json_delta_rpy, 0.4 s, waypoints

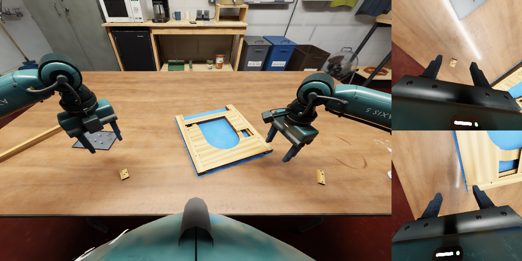R 413 -267 68, -1 2 -100, 96 29 0, 73. L 400 270 112, 0 0 -100, 65 -76 0, 66. Base. Head 0 44. Camera 111 0 439, 72 0 -69, 0 -100 0

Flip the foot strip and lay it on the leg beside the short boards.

{"right": {"position": {"x": -38.2, "y": -82.7, "z": 1.1}, "rotation": {"roll": -0.9, "pitch": -0.2, "yaw": -27.8}}, "left": {"position": {"x": 0.0, "y": 0.1, "z": -0.1}}, "base": {"forward": 0.0, "left": -0.1, "turn_left": 0.0}}
